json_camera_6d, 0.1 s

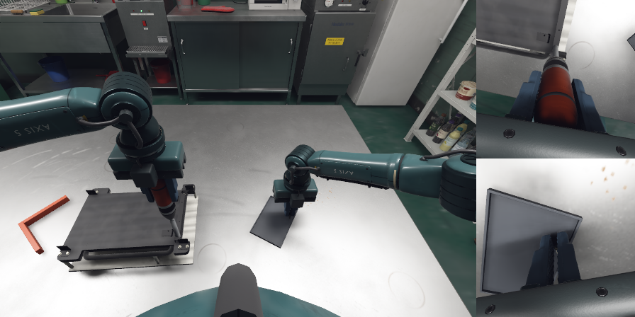R 156 160 692, 2 75 66, 100 -3 1, 7. L -150 72 454, 0 72 70, 100 -2 2, 34. Base. Head 0 44. Camera 1373, 0 -72 -69
{"right": {"position": [0.156, 0.160, 0.692], "rotation": [-0.026, -0.664, 0.748, 1.000, -0.030, 0.008], "gripper": 0.007}, "left": {"position": [-0.150, 0.072, 0.454], "rotation": [-0.032, -0.695, 0.718, 0.999, -0.020, 0.024], "gripper": 0.034}, "base": [0.000, 0.000, 0.000], "head": [0.001, 0.767]}

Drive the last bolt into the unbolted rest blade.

{"right": {"position": [0.152, 0.162, 0.694], "rotation": [-0.023, -0.671, 0.741, 1.000, -0.020, 0.013], "gripper": 0.005}, "left": {"position": [-0.150, 0.075, 0.456], "rotation": [-0.032, -0.694, 0.719, 0.999, -0.021, 0.024], "gripper": 0.024}, "base": [0.000, 0.000, 0.000], "head": [0.001, 0.766]}
